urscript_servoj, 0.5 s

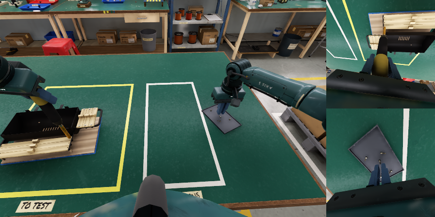R joints 69 38 -77 68 -106 82 -155, 568 -280 32, 3 1 -100, -6 100 1, 7. L joints 78 74 -67 119 79 -81 35, 461 310 227, 41 -9 -91, 18 98 -1, 35. Torso joints 352. Base. Camera 110 -5 522, 70 -4 -71, -6 -100 0
servoj([1.1984, 0.6679, -1.3363, 1.1814, -1.8518, 1.4289, -2.7063]) # right
rq_move(240) # right
servoj([1.3662, 1.2892, -1.1735, 2.0831, 1.3778, -1.4074, 0.6051]) # left
rq_move(174) # left
set_torso([0.352])
set_base([0.000, 0.000, 0.0000])

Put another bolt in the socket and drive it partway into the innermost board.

servoj([1.1984, 0.6683, -1.3363, 1.1824, -1.8519, 1.4290, -2.7058]) # right
rq_move(236) # right
servoj([1.3644, 1.2955, -1.1730, 2.1047, 1.3652, -1.4070, 0.6191]) # left
rq_move(255) # left
